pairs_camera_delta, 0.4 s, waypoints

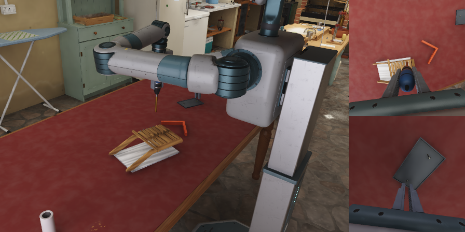R 154 -129 2005, 6 77 63, -88 -26 40, 11. L -81 -144 1432, -8 88 47, 77 -25 59, 36. Camera 1594, 6 -89 -46

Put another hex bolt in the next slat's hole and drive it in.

R: position x=+0 y=+3 z=+3 rotation rx=+0.6 ry=-0.2 rz=+0.0 | L: position x=+0 y=-1 z=-1 grip=-36
